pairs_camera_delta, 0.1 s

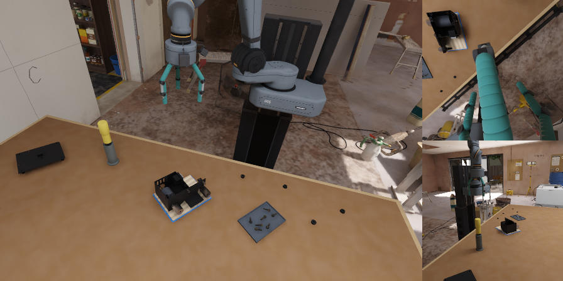R -113 -161 832, -8 77 63, -96 -23 15, 128. Base. Camera 704, 8 -77 -63

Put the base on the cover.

position x=-3 y=+0 z=+1 rotation rx=+0.0 ry=+0.1 rz=-0.2 | base forward=+0 left=-25 turn_left=+0.0
